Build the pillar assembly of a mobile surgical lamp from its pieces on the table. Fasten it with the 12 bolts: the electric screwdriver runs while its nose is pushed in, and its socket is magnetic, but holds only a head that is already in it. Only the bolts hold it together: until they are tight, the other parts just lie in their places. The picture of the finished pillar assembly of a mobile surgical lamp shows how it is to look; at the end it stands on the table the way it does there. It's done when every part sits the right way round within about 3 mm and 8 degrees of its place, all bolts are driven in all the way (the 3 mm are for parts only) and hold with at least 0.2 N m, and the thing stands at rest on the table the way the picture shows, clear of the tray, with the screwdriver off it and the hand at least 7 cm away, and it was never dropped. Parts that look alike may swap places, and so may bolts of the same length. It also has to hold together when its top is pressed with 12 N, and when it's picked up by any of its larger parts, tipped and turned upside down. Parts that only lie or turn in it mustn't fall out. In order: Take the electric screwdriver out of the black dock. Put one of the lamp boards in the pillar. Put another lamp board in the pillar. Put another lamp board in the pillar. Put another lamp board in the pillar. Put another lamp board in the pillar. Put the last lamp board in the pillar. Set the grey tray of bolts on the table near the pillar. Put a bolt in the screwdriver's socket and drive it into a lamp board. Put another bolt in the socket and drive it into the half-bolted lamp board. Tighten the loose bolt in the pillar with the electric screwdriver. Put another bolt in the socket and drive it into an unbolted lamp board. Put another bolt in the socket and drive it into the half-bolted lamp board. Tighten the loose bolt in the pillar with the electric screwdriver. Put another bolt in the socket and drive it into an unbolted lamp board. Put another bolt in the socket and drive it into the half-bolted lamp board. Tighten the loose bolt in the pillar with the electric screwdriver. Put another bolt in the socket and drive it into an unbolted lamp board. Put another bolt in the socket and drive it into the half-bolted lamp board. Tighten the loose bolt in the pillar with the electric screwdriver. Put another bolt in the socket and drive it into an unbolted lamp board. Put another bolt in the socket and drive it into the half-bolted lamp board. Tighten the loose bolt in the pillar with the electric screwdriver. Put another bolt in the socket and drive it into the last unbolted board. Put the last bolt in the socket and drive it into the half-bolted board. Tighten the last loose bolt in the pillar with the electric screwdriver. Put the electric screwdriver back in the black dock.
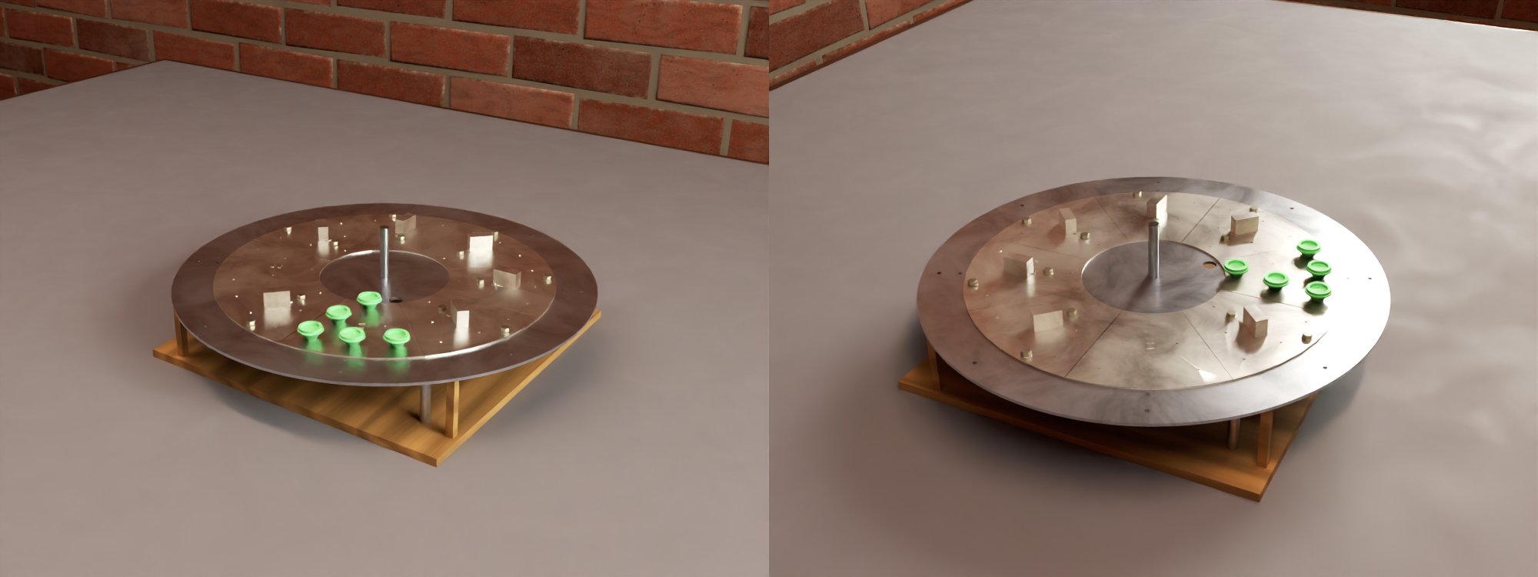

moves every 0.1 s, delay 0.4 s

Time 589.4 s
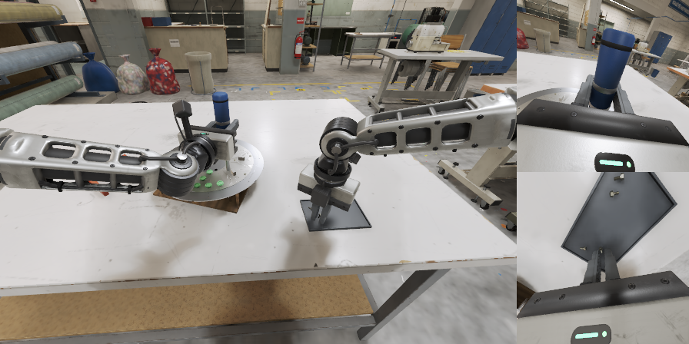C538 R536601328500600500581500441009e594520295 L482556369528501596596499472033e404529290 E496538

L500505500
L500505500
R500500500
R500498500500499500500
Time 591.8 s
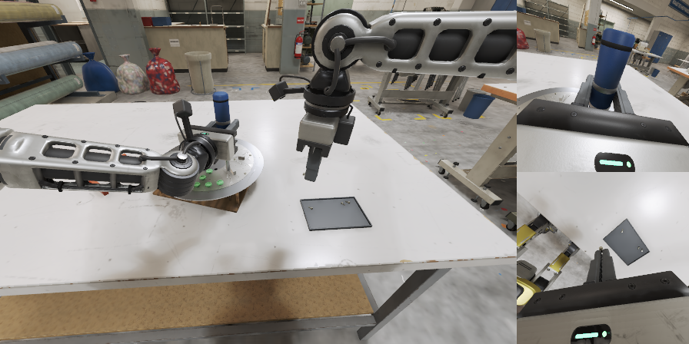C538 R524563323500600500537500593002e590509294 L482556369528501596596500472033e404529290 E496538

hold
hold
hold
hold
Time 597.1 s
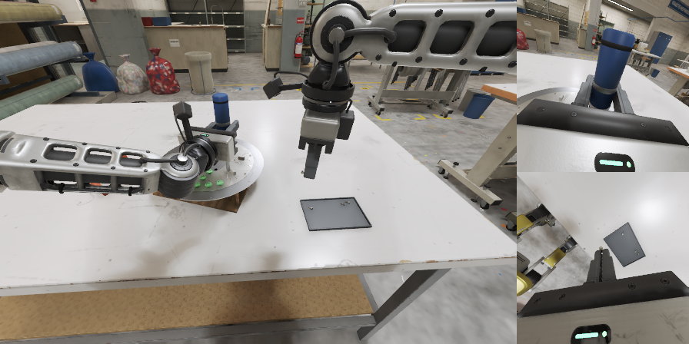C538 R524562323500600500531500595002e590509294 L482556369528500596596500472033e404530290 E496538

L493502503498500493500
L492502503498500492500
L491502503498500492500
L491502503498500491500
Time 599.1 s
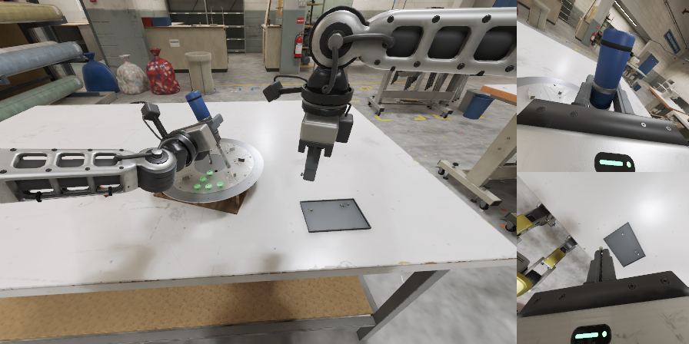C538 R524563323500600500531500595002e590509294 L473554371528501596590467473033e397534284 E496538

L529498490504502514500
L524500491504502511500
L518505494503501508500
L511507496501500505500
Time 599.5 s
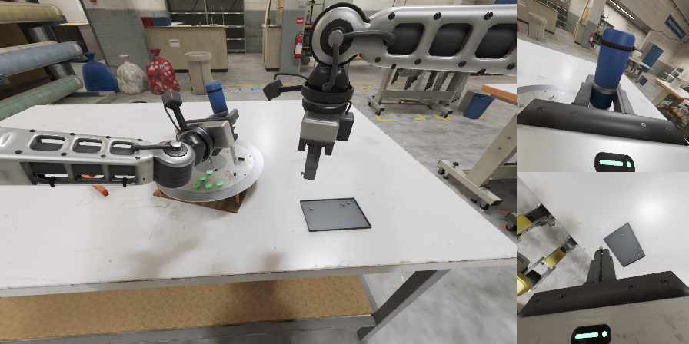C538 R524562323500600500531500595002e590508294 L485549368530501595594486470033e405527289 E496538

L506508498
L502507499
L501505500
hold
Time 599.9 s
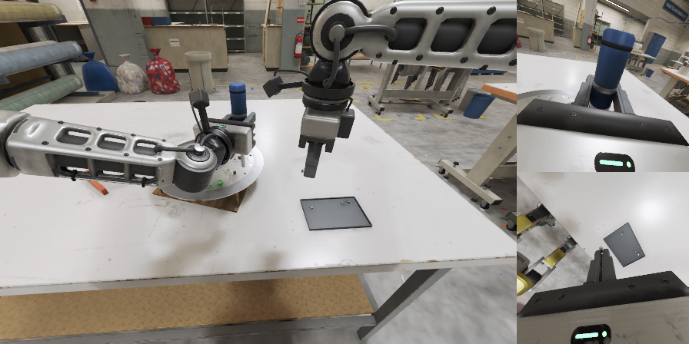C538 R524561323500600500531500595002e590508294 L493551365531501595595499469033e411525293 E496538

hold
hold
hold
hold
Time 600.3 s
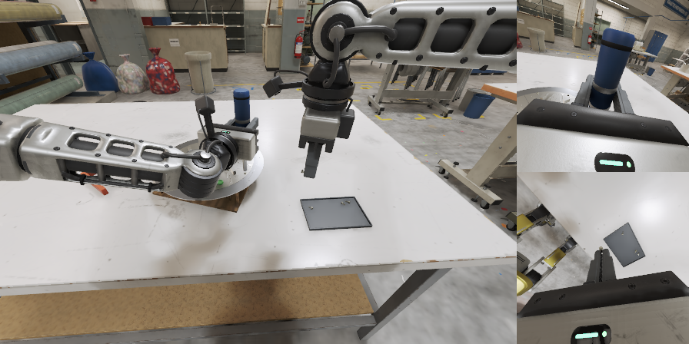C538 R524562323500600500531500595002e590508294 L494553365531501595595499469033e412527293 E496538

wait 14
L500500499
L500501499
L500502500
L500503501
L500503500
L500504500
L500504500
L500504500
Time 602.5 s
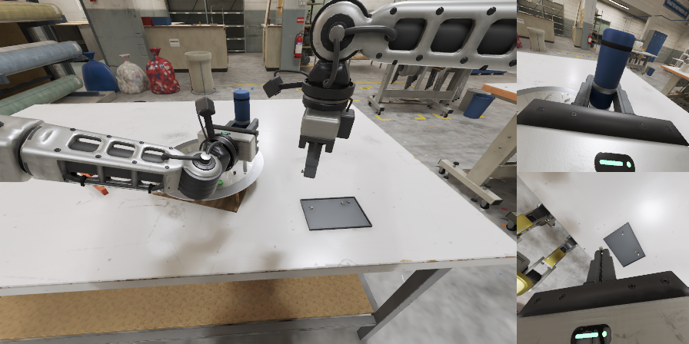C538 R524562323500600500531500595002e590508294 L494554365531501595595499469033e412527293 E496538

L500505500
L500506500500500500500
L500506500
hold
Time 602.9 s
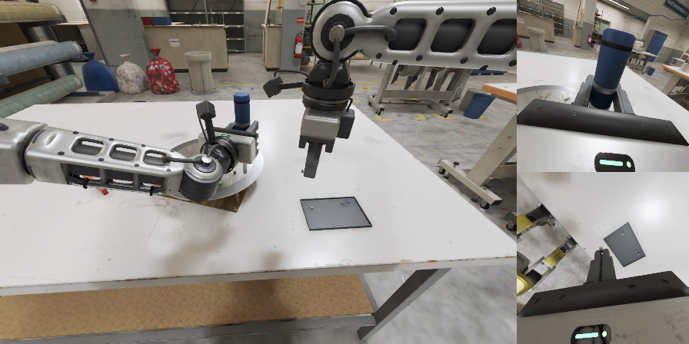C538 R524561323500600500531500595002e590508294 L494555365531501595595500469033e412528294 E496538

L500506500500500500500
hold
hold
hold
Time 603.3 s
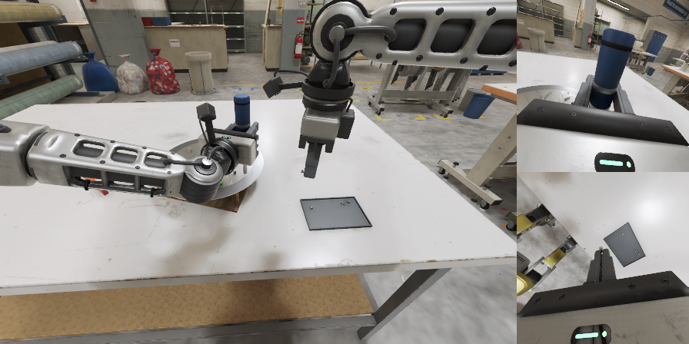C538 R524562323500600500531500595002e590508294 L494556365531501595595500469033e412529294 E496538

hold
hold
L499505501
hold
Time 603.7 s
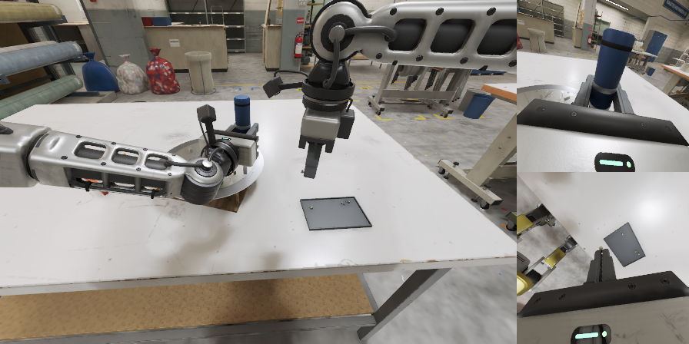C538 R524562323500600500531500595002e590508294 L494556365531500595595500469033e412529294 E496538

hold
L500505500
hold
L500505501
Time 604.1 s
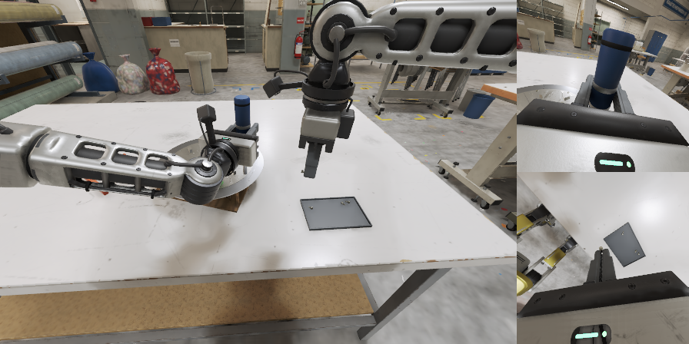C538 R524561323500600500531500595002e590508294 L494556365532500595595500468033e412529294 E496538

hold
hold
hold
hold
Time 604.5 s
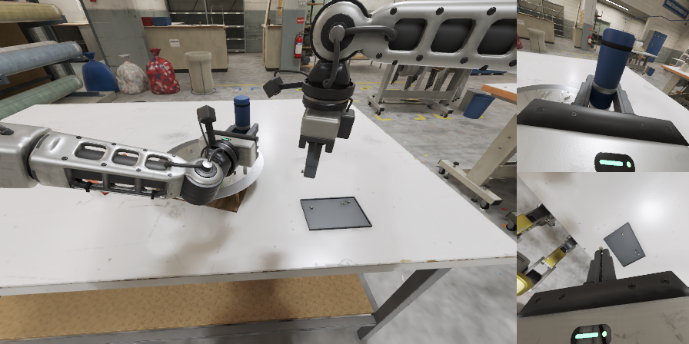C538 R524561323500600500531500595002e590508294 L494556365531500595595500469033e412529294 E496538

hold
hold
hold
hold
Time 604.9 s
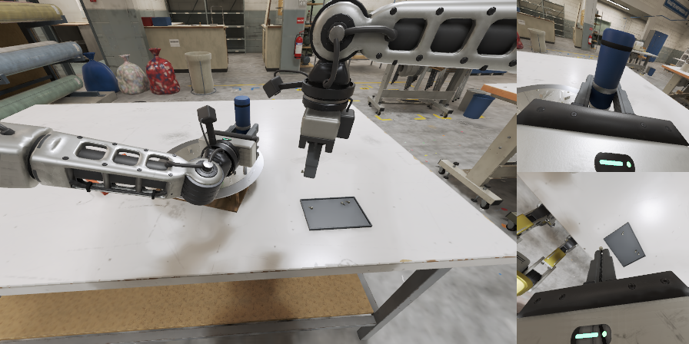C538 R524561323500600500531500595002e590508294 L494557365531500595595500469033e412529294 E496538

hold
L499504500
hold
L500503501
L500502501
L500501500
L500500500
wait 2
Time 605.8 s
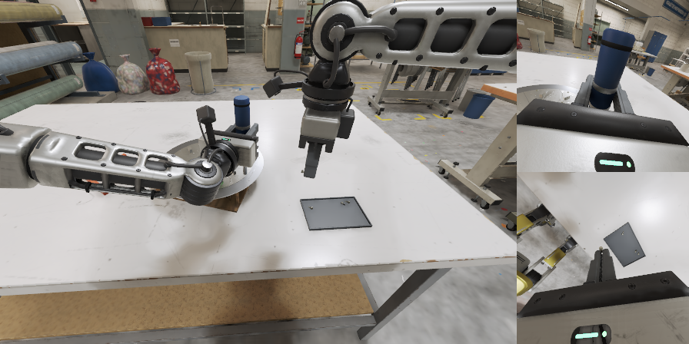C538 R524561323500600500531500595002e590508294 L494556365531500595595500469033e412529294 E496538

hold
hold
hold
hold
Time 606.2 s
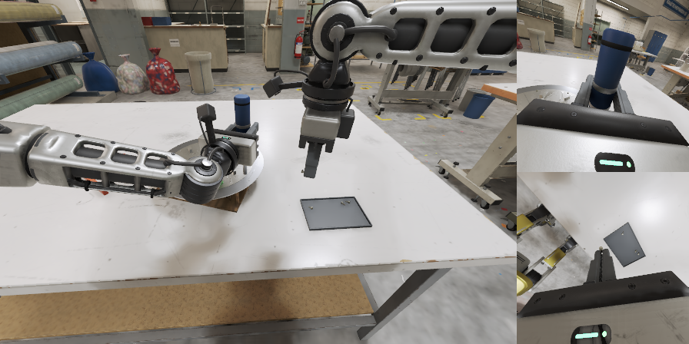C538 R524561323500600500531500595002e590508294 L494556364531500595595500469033e412529294 E496538

hold
L500501500
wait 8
L499501500499500499500
L498501501499500498500
L496501501498500496500e497500498
Re501499500 L494501502498500494500
L492502503497500493500
L491501503497500492500
L491502503497500491500
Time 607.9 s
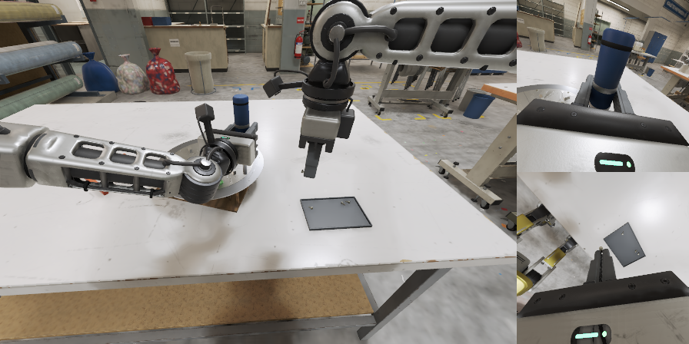C538 R524561323500600500531500595002e590508294 L493555365531500595595497469033e411529293 E496538

L491503503497500491500
L491503503497501491500
L491503503497500491500
L491503503497500492500
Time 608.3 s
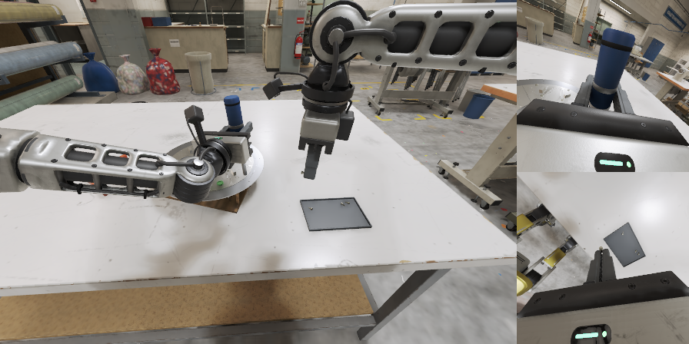C538 R524562323500600500531500595002e590509294 L489557366531500595594484469033e408531292 E496538

L492504502497500492500
L493504502497500493500
L494503501498500495500
L497500501498500497500
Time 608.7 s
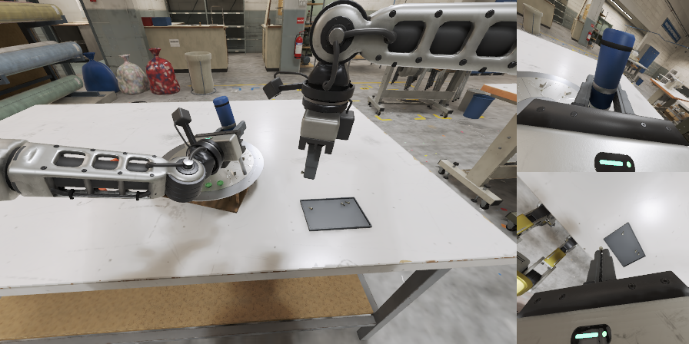C538 R524562323500600500531500595002e590509294 L485557367532500595591472470033e405534290 E496538

L499498500499500498500
L500492499
L501484499
L501478497499501498500
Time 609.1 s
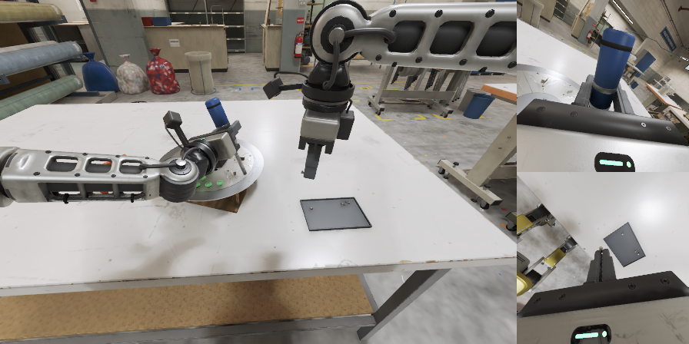C538 R524562323500600500531500595002e590509294 L483558368531500595588463471033e403536288 E496538

L500476496498500495500
L499480491497500490500
L499486487495500484500
L499494481493500478500e492508494
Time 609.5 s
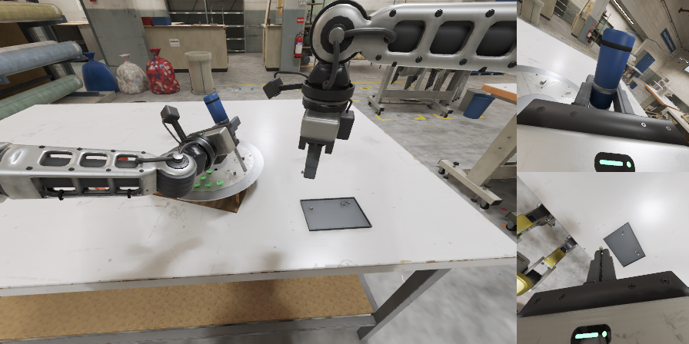C538 R524562323500600500531500595002e590509294 L483553367532501595588461471033e402533288 E496538

L500499476492500473500
L500503474491499471500
L499504474491499471500
L501504475491500472500
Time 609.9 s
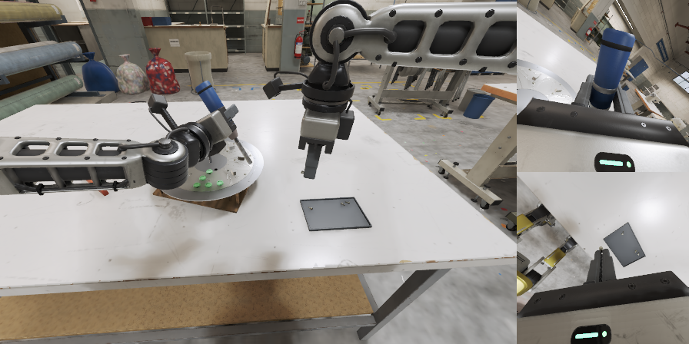C538 R524562323500600500531500595002e590509294 L483547362532501595577441475033e399533286 E496538

L503504477492500475500e497517496
L507504480494500480500
L511505483496500486500
L514505488497500492500
